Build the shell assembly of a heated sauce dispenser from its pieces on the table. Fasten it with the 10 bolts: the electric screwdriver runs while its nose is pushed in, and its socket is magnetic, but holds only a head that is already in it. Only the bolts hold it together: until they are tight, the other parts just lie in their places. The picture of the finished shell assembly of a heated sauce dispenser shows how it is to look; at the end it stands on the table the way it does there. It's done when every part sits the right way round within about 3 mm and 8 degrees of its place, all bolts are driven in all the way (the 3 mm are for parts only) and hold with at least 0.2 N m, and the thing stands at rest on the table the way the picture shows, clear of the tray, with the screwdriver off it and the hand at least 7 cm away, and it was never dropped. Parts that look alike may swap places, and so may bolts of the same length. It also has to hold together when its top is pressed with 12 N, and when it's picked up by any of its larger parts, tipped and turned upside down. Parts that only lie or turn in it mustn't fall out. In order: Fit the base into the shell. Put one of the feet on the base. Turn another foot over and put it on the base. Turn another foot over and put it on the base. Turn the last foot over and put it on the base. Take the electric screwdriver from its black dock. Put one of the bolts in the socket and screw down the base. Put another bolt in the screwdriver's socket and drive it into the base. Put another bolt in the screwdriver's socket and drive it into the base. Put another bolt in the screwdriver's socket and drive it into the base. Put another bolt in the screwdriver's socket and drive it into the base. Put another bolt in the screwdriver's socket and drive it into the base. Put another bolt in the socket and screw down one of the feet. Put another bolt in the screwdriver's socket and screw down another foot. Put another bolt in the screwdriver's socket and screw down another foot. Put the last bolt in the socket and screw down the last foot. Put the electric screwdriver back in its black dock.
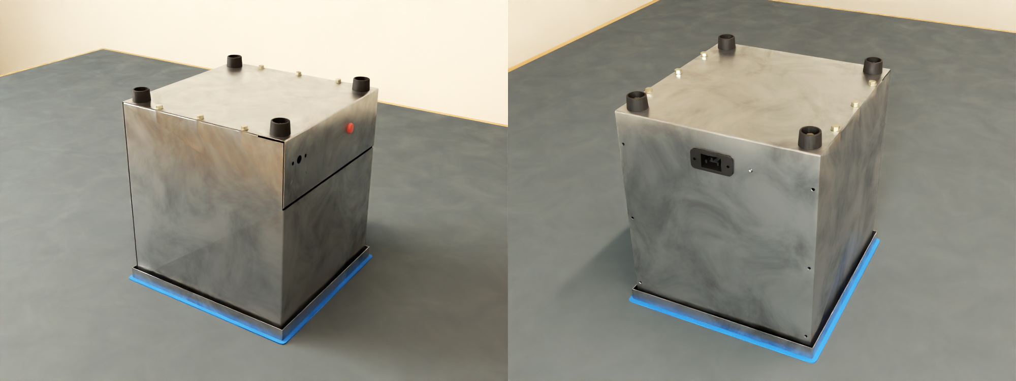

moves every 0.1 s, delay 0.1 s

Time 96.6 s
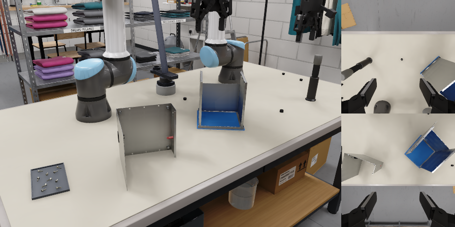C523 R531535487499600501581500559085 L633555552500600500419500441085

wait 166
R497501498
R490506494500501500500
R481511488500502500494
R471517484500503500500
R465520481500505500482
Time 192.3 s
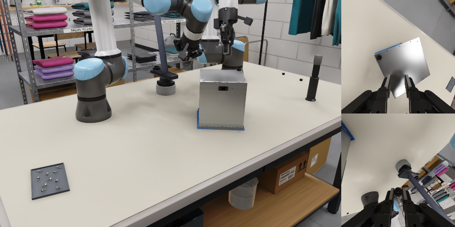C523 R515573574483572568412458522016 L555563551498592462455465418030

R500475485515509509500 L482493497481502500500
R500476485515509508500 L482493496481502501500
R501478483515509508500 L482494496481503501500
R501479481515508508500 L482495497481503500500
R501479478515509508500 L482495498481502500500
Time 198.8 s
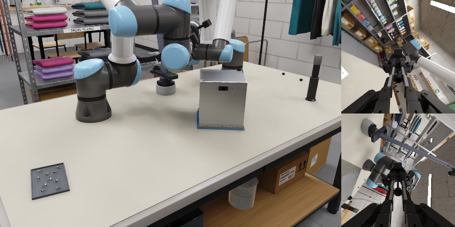C523 R514548529515499599451413507016 L515548535485500401451413508015

hold
hold
L500500500500500500495
L500500500500500500504
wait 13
R500500500500500500515
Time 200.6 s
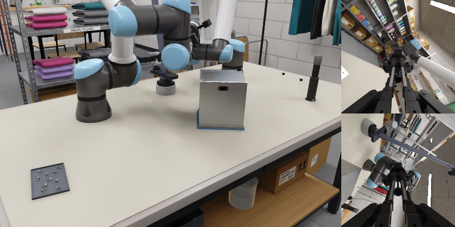C523 R514548529515499599451413507016 L515548535485500401451413508015

R500500500500500500512
hold
hold
hold
R500500499 L503501505
R499500496 L507502513501500500500
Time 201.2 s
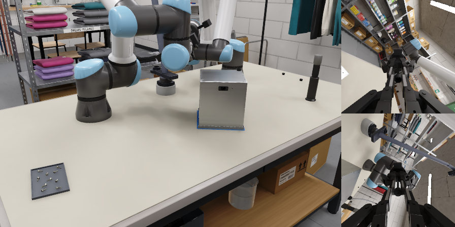C523 R514548529515499599451413507028 L515548535485500401451413508015

R499500496 L515505511506500499500
L524508500513500499500
L527510492517499498500
L525510491519499498500
L522508492519499498500
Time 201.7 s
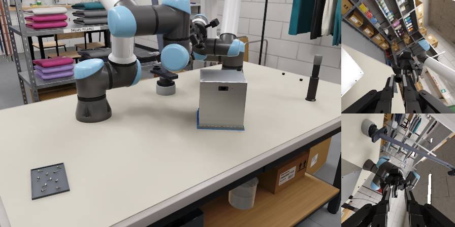C523 R514548528515499599451413507028 L524551537485515402449414495015

R500500500 L520507492519499498500
L518506492519499498500
L516506492519499498500
L515507492519499498500
L516507492519499498500
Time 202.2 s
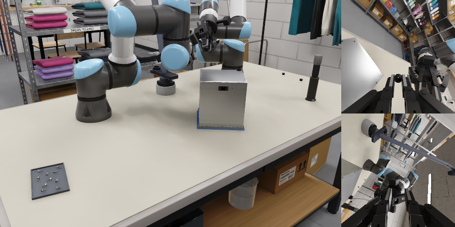C523 R514548528515499599451413507028 L534556532488547413446423466015

L517507492519499498500
L516506493519499498500
L516506493518499498500
L516506493518499498500
L515506493518499499500
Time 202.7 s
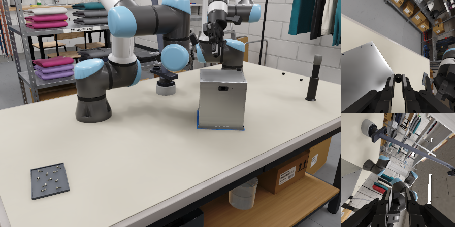C523 R514548528515499599451413507028 L543560527492574434444441441015

L515506493518499498500
L516507492518499498500
L516507493518499498500
L517507493518499498500
L519507493518500498500
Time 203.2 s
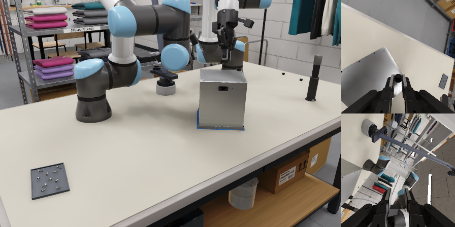C523 R514548528515499599451413507028 L551563523495592461444466425015

L520507492518500498500
L523508491518499498500
L523511491516499499500
L521514491513499499500
L515515492508499499500
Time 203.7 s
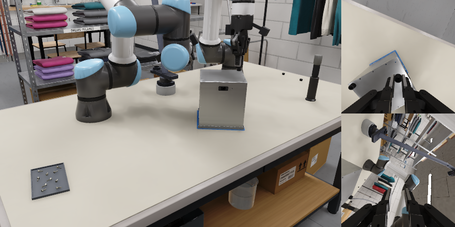C523 R514548528515499599451413507028 L563568519499600493444493417015

L507516495
L502512498
hold
hold
hold
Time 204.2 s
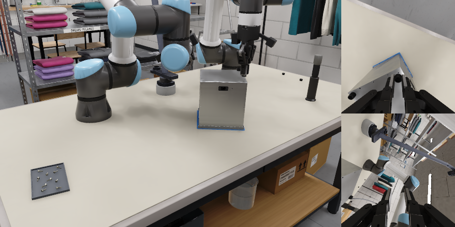C523 R514548528515499599451413507028 L567574516500600500445500417015

hold
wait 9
L500501500
L499504500
L499507501
L500508501
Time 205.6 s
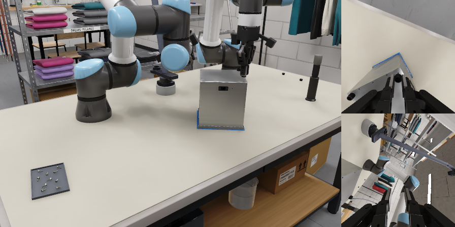C523 R514548528515499599451413507028 L567575516500600500445500417015

L500507501
L500505500
L501503499
L501503499
L500503499
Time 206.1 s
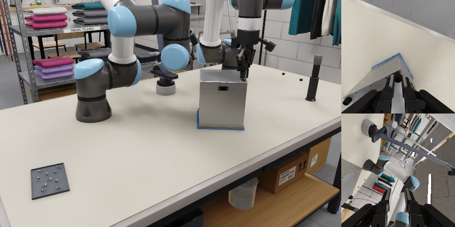C523 R514548528515499599451413507028 L567578516500600500445500417015

hold
L499501500
hold
L500501500
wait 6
L500500501500500500515
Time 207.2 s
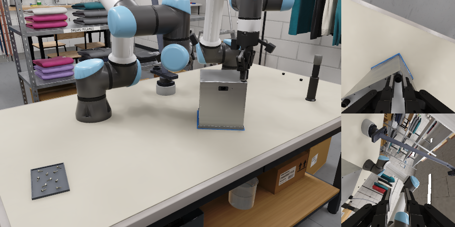C523 R514548528515499599451413507028 L567579516500600500445500417015

L500500501500500500512
hold
hold
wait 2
L499499500
L500498500
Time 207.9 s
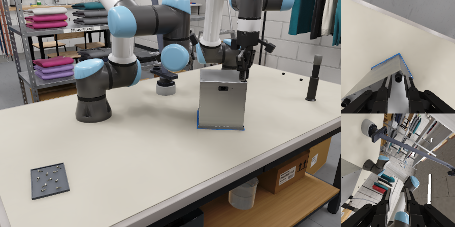C523 R514548528515499599451413507028 L567579516500600500445500417027

L500495500
L500491500
L502487502
L506483506
L514486516
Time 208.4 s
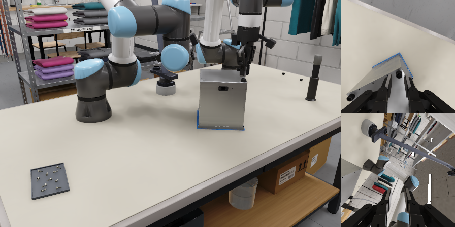C523 R514548528515499599451413507028 L567574517500600499445499417027

L523495529
L529504539
L529509542
L530512542
L531512540
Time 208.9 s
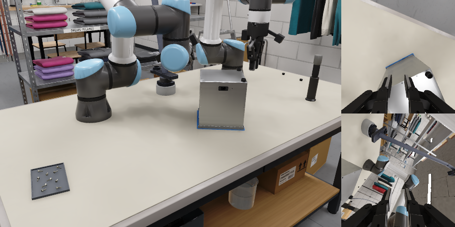C523 R513548528515499599451413507028 L581575535499600499445499417027

L531512539
L530512540
L529512540
L529513541
L530514540
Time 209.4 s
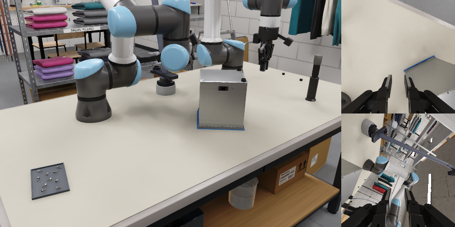C523 R514548528515499599451413507028 L597581556499600499445499417027

L532513539
L533511538
L532510539
L531510540
L531510539
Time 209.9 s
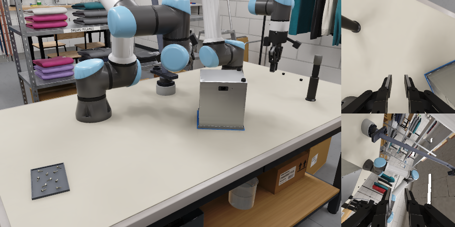C523 R514548528515499599451413507028 L615588577499600499445499417027

L531510538
L532510540
L531510541
L532511542
L532511542
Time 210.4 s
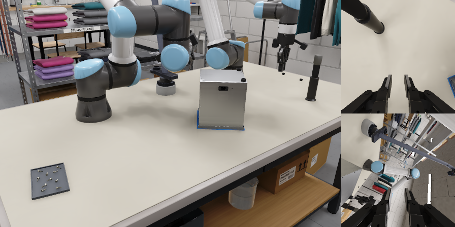C523 R514548528515499599451413507028 L632594599499600499445499417027

L531511540
L532512540
L532512539
L532511540
L532509542
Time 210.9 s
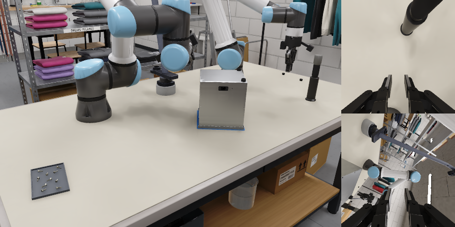C523 R514548528515499599451413507028 L649600620499600499445499417027

L531509542
L531510541
L532511541
L531511540
L530512541
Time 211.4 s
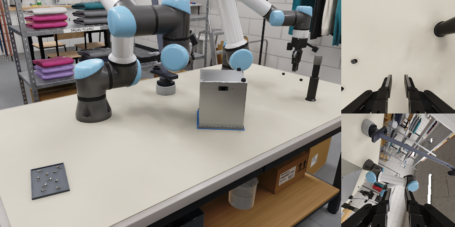C523 R514548528515499599451413507028 L665606642499600499445499417027

L531512541
L531511540
L532512539
L529515535
L524519528
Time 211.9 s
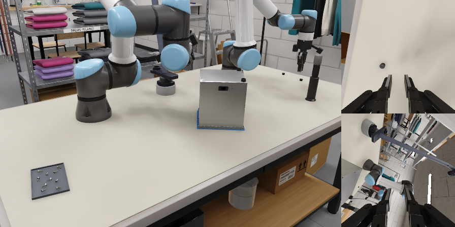C523 R514548528515499599451413507028 L682612663499600499445499417027

L517520519
L507517509
L502512503
L501505500
L501501500
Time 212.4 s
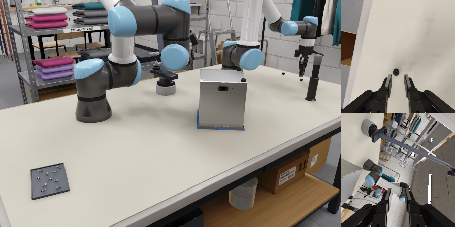C523 R514548528515499599451413507028 L687621670500600499445499417027

L500500500
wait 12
L500501500
L502504501
L503507502
L502508501
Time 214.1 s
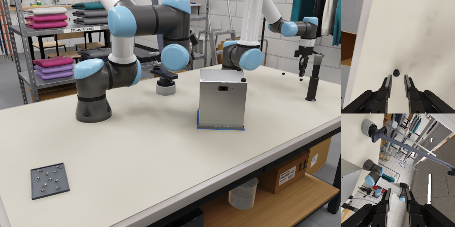C523 R514548528515499599451413507028 L687622670500600500445500417027

L501508500500500500503
L501506500500501500503
L500505500500501500496
L500504500
L500503501
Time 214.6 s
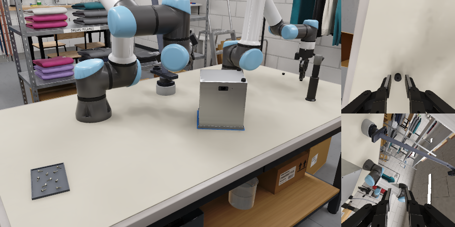C523 R514548528515499599451413507028 L688625671500600500444500417025

L500502501
L500502500
hold
hold
L500500500500499500486
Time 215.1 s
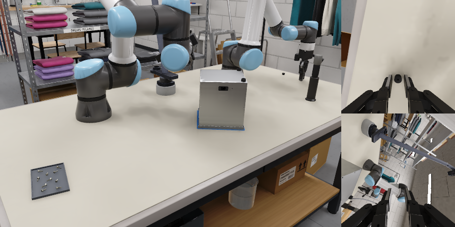C523 R514548528515499599451413507028 L688626671500600500444500417026

hold
L499501500
hold
hold
L500501501500501500494
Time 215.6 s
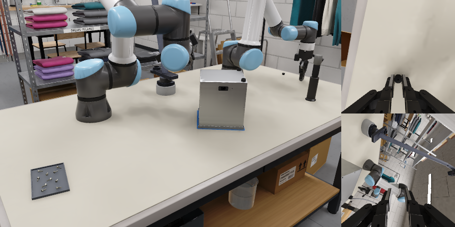C523 R514548528515499599451413507028 L688626671500600500445500417016

L499500501
hold
hold
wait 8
R499500494 L500492498
R498499485500500500497 L500480497
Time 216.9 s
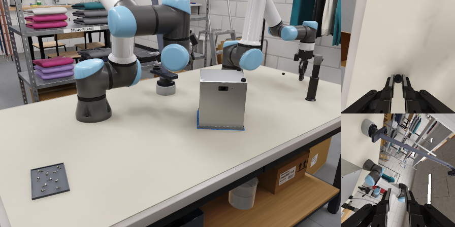C523 R514548528515499599451413507028 L688626671500600500444500417016

R498500485 L499469489499500500500
R499502494 L496464477497500501500
R500502504 L494463467495500501500
R502501511 L492465461494500501500
R502500510 L492466458494500501500
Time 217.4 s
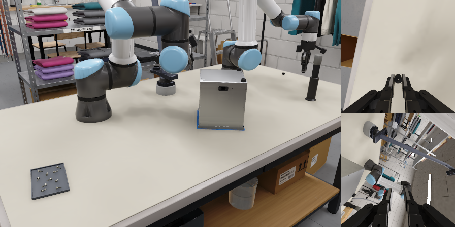C523 R513548524515499599451413507025 L686611662500600496444497417016

R501499504 L492468458493500501500
L494467457492500501500
R500500500 L495468457492501502500
L494467457492501502500
L492467457491500501500
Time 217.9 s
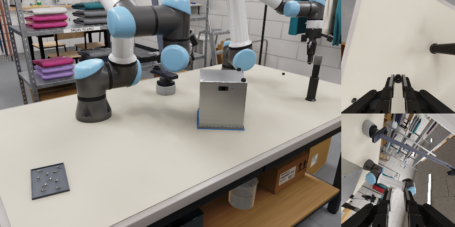C523 R513548526515499599451413507025 L682593639499599485444487418016

L491466456490500501500
L492467456491501502500
L493467456491501502500
L493467456490501501500
L493468457489501501500
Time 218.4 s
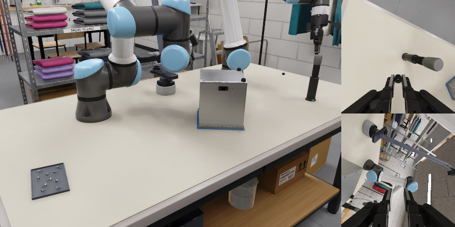C523 R513548526515499599451413507025 L677575616497596471444474421016

L493468457489500502500
L492468457490500502500
L491468458490501501500
L491467459489501501500
L491468459488500501500
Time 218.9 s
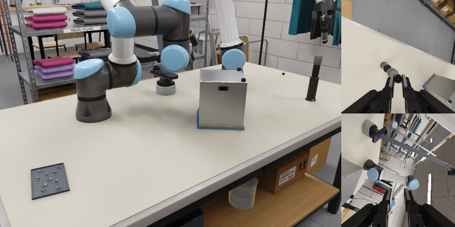C523 R513548526515499599451413507025 L672558593495589455443461428016

L491468459488500502500
L491466457489501501500
L490465456489501501500
L488466455488501501500
L481470457488500501500
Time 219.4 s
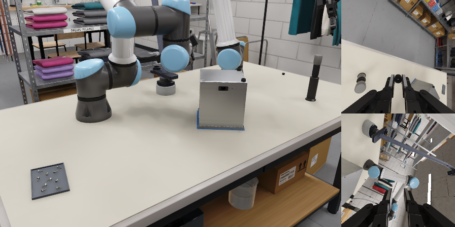C523 R513548526515499599451413507025 L667540571493579440444447437016

L470476462488500502500
L461484469488500501500
L456492475488501501500
L450500482489501501500
L448506489489501501500
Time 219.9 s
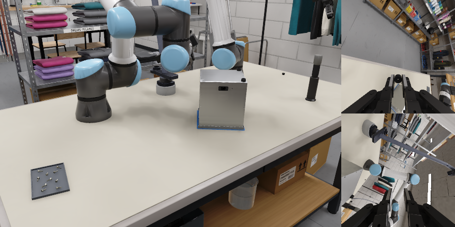C523 R513548526515499599451413507025 L649528552490565425445434449016

L447508494489501501500
L448508496489501502500
L449507496490501502500
L449508496490501502500
L451509496490501501500
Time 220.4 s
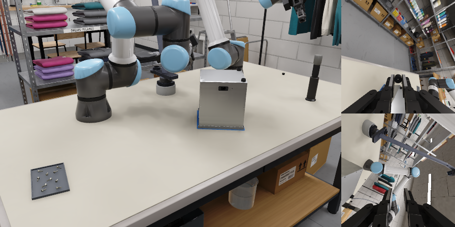C523 R513548526515499599451413507025 L621532549489550414446424463016

L451509497491501501500
L451509498491501501500
L452509498491501501500
L452509497491502501500
L452509496492502501500
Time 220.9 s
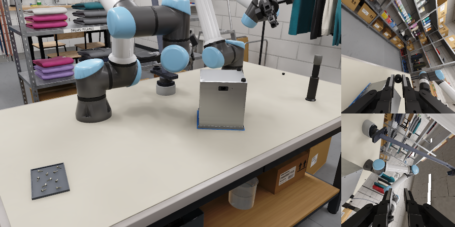C523 R513548526515499599451413507025 L594536548488534407447418477016

L451510496492501501500
L450510496492501501500
L447509496492501501500
L446508495492501501500
L447509495492501501500
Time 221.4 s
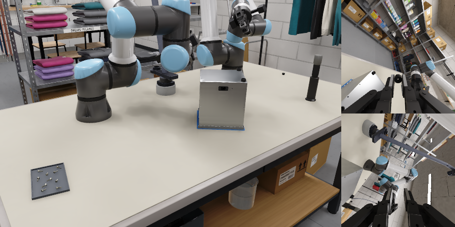C523 R513548526515499599451413507025 L567541546486520403448415489016

L447509496492501501500
L449509496493501501500
L448510495493501501500
L447510494494501501500
L446509492494501500500
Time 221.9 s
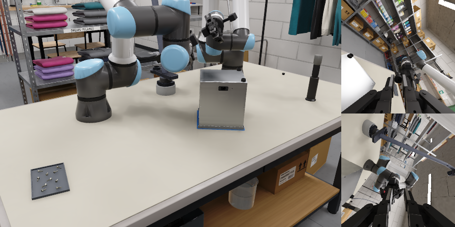C523 R513548526515499599451413507025 L539546544485507401450413501016

L452508489495501500500
L461508486496500500500
L475505484
L488502484
L496500489500501500500
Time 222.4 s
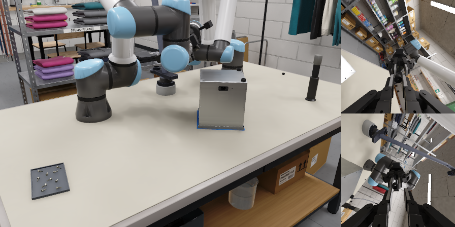C523 R513548526515499599451413507025 L516550538485500401450413508016

L500499495
hold
hold
L500500500
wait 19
R500501501501500500503
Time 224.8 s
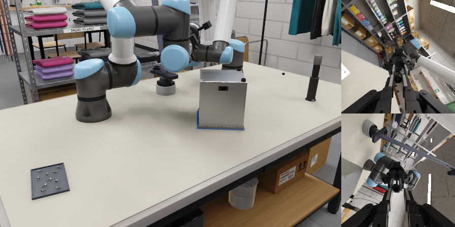C523 R513548526515499599451413507025 L515550535484500401451413508016

R502503503501500500503
R504504504500500500494
R503503504
R501501503
R500500502
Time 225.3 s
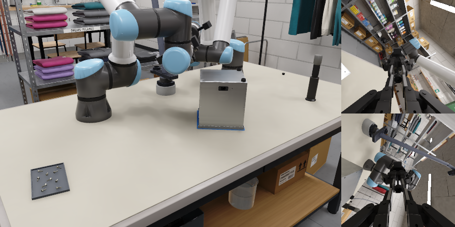C523 R514550528515499599451413506023 L515550535484500401451413508016

R500500502
R500501502
R500501502
hold
hold
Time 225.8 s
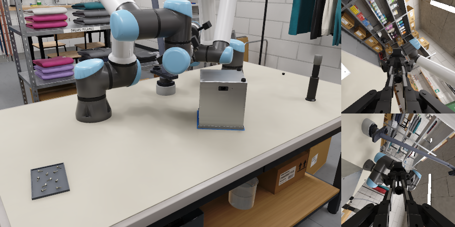C523 R514550529515499599451413506023 L515550535484500401451413508016

R500500500500500500488
hold
hold
hold
hold
R500501500500500500495
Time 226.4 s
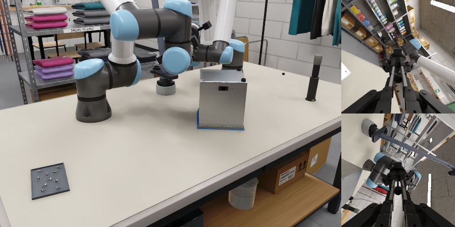C523 R514550529515499599451413506015 L515550535485500401450413507016

R500501500500500500504
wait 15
L500499500499500500514
L500499500499500500512
hold
hold
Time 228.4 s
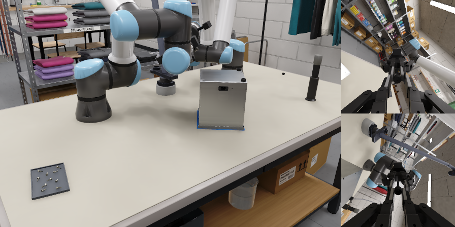C523 R514550529515499599451413506015 L515550536485500401451413508027

hold
hold
R500500498499500500500 L500500501
R502502493498500499500 L501499503
R504505493496499499500 L503499506
R508508502490497499500 L508499513501500500500
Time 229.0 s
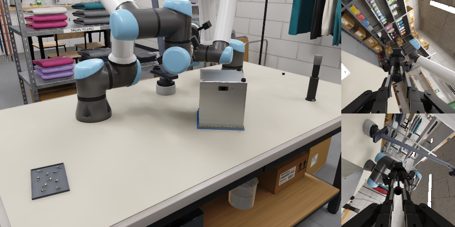C523 R515550527515500599451413507015 L515549536485499401450414508028

R510509513485495498500 L517500519502500500500
R509508517482495497500 L532501519503500500500
R508508515481495497500 L545503515504500499500
R507507513481495497500 L551503512505501499500
R507506512481495497500 L554503510506501499500
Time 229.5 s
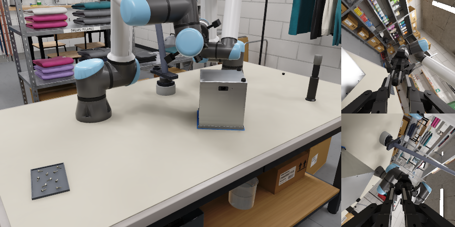C523 R519555532507525597446419524015 L528550544485503401450414505028

R507506511482496497500 L553503509507500499500
R508506511481495496500 L554504509507500499500
R507506510481495496500 L553504510507500498500
R506505509482495497500 L552503510508500498500
R505505509482495497500 L553503509508500499500
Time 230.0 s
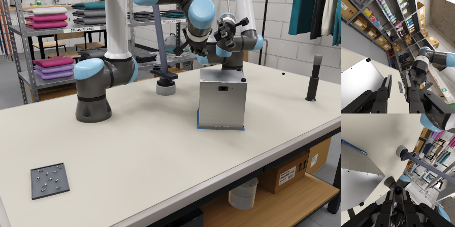C523 R523559538499556583439434544015 L557552549483515402448415496028

R505505510482495497500 L553504508508499499500
R505505510482495497500 L550504508508499498500
R505505510481495497500 L546504509508500498500
R506505510481495496500 L541504509507500499500
R506506510481495496500 L536503509507499499500
